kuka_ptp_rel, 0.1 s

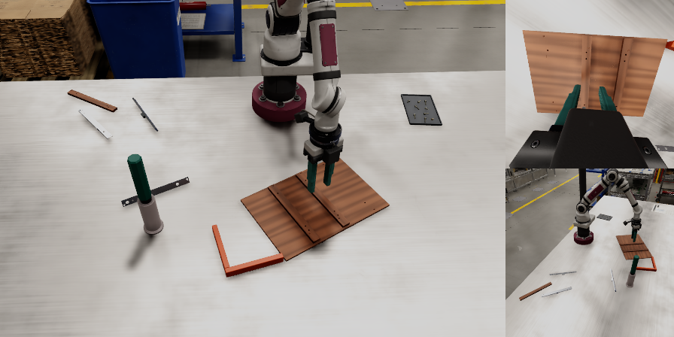R joints -9 36 107 -8 39 -29, 400 65 828, 5 2 -100, 45 -89 0, 36. Camera 1082 -115 1591, -70 2 -72, 3 100 0

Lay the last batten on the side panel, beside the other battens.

PTP_REL {A1 2.64, A2 -1.42, A3 -0.08, A4 -0.48, A5 1.63, A6 0.86}
GRIP(43.8)
